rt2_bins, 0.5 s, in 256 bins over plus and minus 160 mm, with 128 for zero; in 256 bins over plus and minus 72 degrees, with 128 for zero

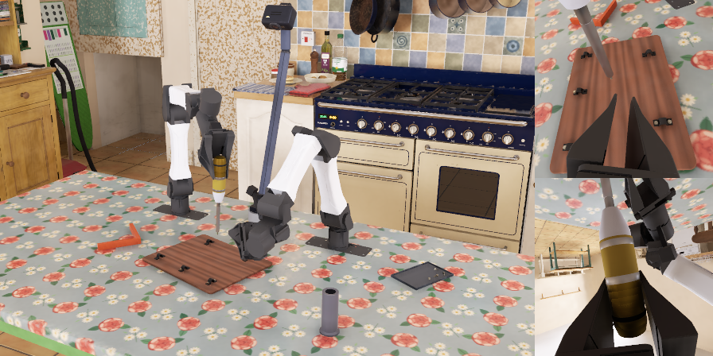R 344 60 1037, 55 65 -52, -78 63 -5, 36. L 341 101 873, -16 -84 -51, -86 37 -34, 18. Camera 1764 1012 1600, -83 -47 -32, -49 87 -1

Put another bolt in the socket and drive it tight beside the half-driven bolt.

0 177 85 90 134 128 111 166 130 129 114 138 77 83 159
